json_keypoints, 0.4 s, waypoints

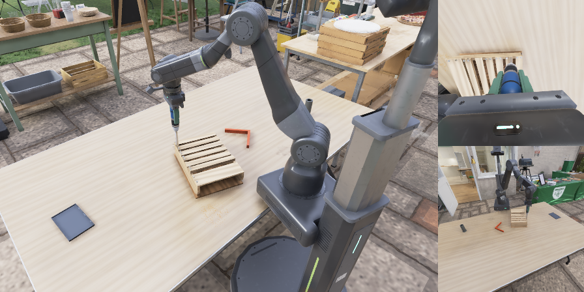R 513 318 991, 0 1 -100, 100 -2 0, 32. Base. Camera -498 633 1645, 71 -36 -61, -46 -89 0
{"arm": {"points": [513.4, 316.4, 1110.8, 487.3, 318.6, 990.9, 539.2, 317.7, 990.8]}, "base": [0.0, 0.0, 0.000]}

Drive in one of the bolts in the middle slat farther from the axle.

{"arm": {"points": [512.5, 315.5, 1109.9, 502.5, 317.5, 989.9, 522.5, 317.2, 989.9]}}
